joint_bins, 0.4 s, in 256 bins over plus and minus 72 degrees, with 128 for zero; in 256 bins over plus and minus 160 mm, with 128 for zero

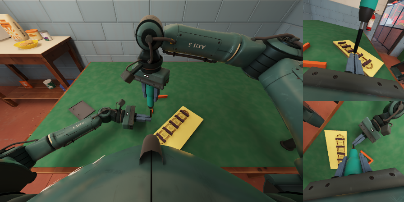R joints 96 15 -81 102 -83 99 -63, 385 2 238, 1 0 -100, 50 87 0, 35. L joints 28 43 -57 101 -50 42 -90, 384 13 79, 0 -99 -16, -100 0 0, 2. Torso joints 350. Base. Head 0 48. Camera 108 0 516, 67 0 -74, 0 -100 0

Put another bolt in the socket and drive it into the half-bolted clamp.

127 128 127 128 127 127 128 2 128 128 128 128 128 128 128 7 128 128 128 128 128 128
